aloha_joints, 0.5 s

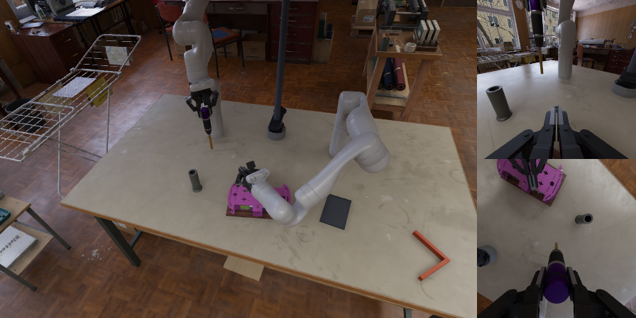R joints -23 -4 -41 105 -3 78 23, 317 -228 1091, 0 0 -100, 64 -77 0, 31. L joints -6 78 -49 70 -20 77 121, 424 -41 897, -68 -69 -25, -71 70 -1, 2. Camera 1136 250 1712, -66 -28 -69, -32 94 -8
[-0.112, 1.365, -0.856, 1.227, -0.354, 1.346, 2.112, 0.02, -0.401, -0.073, -0.707, 1.835, -0.045, 1.364, 0.404, 0.37]

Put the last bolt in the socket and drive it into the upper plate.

[-0.104, 1.383, -0.860, 1.204, -0.357, 1.368, 2.111, 0.00, -0.401, -0.073, -0.706, 1.832, -0.045, 1.367, 0.405, 0.17]
